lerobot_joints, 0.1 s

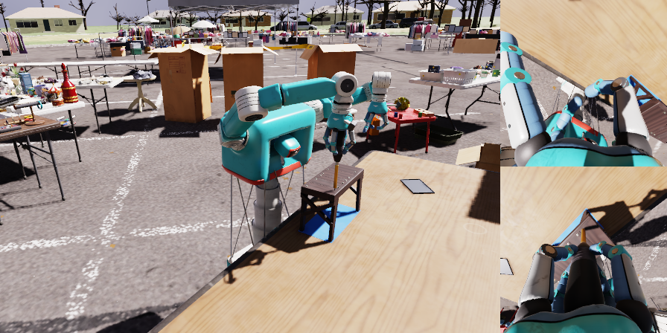R joints 122 54 -90 78 -59 99 40, 497 -192 335, 0 -1 -100, -99 -17 1, 28, tips 0 -20 122, 21 0 123, 0 21 122, -20 0 122. L joints 92 78 -54 114 -66 107 63, 386 289 280, 0 0 -100, 100 0 0, 11, tips 0 12 111, 96 0 108, 0 -12 111, -96 0 109. Torso joints 338. Base. Camera 1070 -1144 722, -67 64 -38, 70 71 -2
{"right_j1.pos": 122.4, "right_j2.pos": 54.1, "right_j3.pos": -89.5, "right_j4.pos": 78.1, "right_j5.pos": -59.0, "right_j6.pos": 98.9, "right_j7.pos": 39.6, "right_grip.pos": 22, "right_thumb_x.pos": 0.0, "right_thumb_y.pos": -20.4, "right_thumb_z.pos": 122.4, "right_index_x.pos": 20.7, "right_index_y.pos": 0.0, "right_index_z.pos": 122.8, "right_middle_x.pos": 0.0, "right_middle_y.pos": 20.6, "right_middle_z.pos": 122.4, "right_ring_x.pos": -20.3, "right_ring_y.pos": 0.0, "right_ring_z.pos": 122.3, "left_j1.pos": 92.2, "left_j2.pos": 78.1, "left_j3.pos": -53.7, "left_j4.pos": 114.4, "left_j5.pos": -65.6, "left_j6.pos": 106.6, "left_j7.pos": 62.5, "left_grip.pos": 9, "left_thumb_x.pos": 0.0, "left_thumb_y.pos": 12.2, "left_thumb_z.pos": 111.4, "left_index_x.pos": 96.5, "left_index_y.pos": 0.0, "left_index_z.pos": 108.2, "left_middle_x.pos": 0.0, "left_middle_y.pos": -12.1, "left_middle_z.pos": 111.1, "left_ring_x.pos": -95.8, "left_ring_y.pos": 0.0, "left_ring_z.pos": 108.8, "t1.pos": 337.8, "forward.pos": 0.0, "left.pos": 0.0, "turn_left.pos": 0.0}

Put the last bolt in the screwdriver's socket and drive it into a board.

{"right_j1.pos": 122.2, "right_j2.pos": 54.2, "right_j3.pos": -89.5, "right_j4.pos": 78.5, "right_j5.pos": -59.1, "right_j6.pos": 98.6, "right_j7.pos": 39.8, "right_grip.pos": 10, "right_thumb_x.pos": 1.0, "right_thumb_y.pos": 2.6, "right_thumb_z.pos": 109.3, "right_index_x.pos": -12.4, "right_index_y.pos": -1.0, "right_index_z.pos": 100.8, "right_middle_x.pos": 4.0, "right_middle_y.pos": -11.2, "right_middle_z.pos": 101.5, "right_ring_x.pos": 10.7, "right_ring_y.pos": 0.0, "right_ring_z.pos": 102.2, "left_j1.pos": 92.1, "left_j2.pos": 78.1, "left_j3.pos": -53.7, "left_j4.pos": 114.4, "left_j5.pos": -65.6, "left_j6.pos": 106.6, "left_j7.pos": 62.5, "left_grip.pos": 9, "left_thumb_x.pos": 0.0, "left_thumb_y.pos": 12.7, "left_thumb_z.pos": 111.4, "left_index_x.pos": 97.1, "left_index_y.pos": 0.0, "left_index_z.pos": 107.9, "left_middle_x.pos": 0.0, "left_middle_y.pos": -12.6, "left_middle_z.pos": 111.1, "left_ring_x.pos": -95.8, "left_ring_y.pos": 0.0, "left_ring_z.pos": 108.9, "t1.pos": 337.8, "forward.pos": 0.0, "left.pos": 0.0, "turn_left.pos": 0.0}
